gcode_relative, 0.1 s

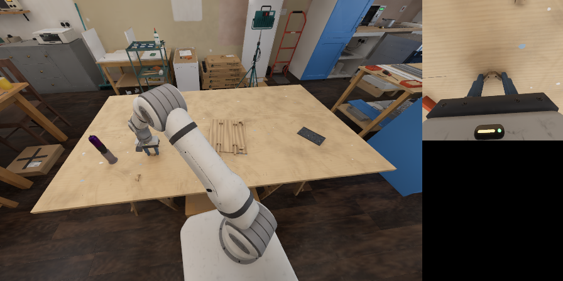R 566 335 14, 0 0 -100, 13 99 0, 40. Base. Head -14 48. Camera 0 130 675, 65 -17 -74, -25 -97 0

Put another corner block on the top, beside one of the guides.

G91 G1 X-0.1 Y-0.9 Z2.8 A0.0 B0.0 C0.0 S35.8
